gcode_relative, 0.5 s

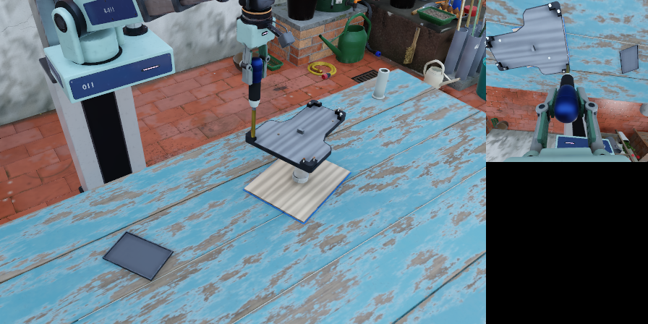R 611 216 385, -2 0 -100, 18 -98 -1, 34. Base. Camera 1347 -303 878, -64 42 -65, 55 83 0

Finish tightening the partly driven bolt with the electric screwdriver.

G91 G1 X0.3 Y0.1 Z-0.5 A0.0 B0.0 C0.0 S0.1
